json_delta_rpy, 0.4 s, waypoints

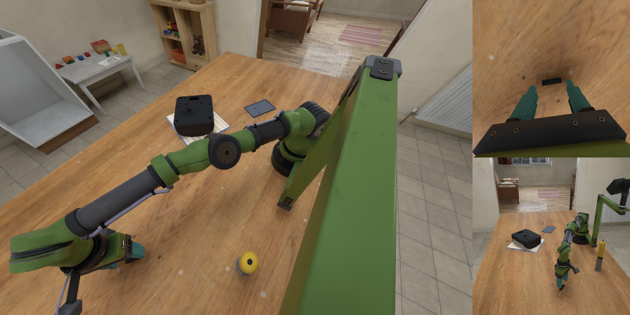R 281 550 50, 0 0 -100, 65 76 0, 57. Camera 16 436 537, 29 -51 -81, -87 -49 0

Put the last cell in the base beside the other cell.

{"arm": {"position": {"x": 0.1, "y": 1.4, "z": -34.7}}}
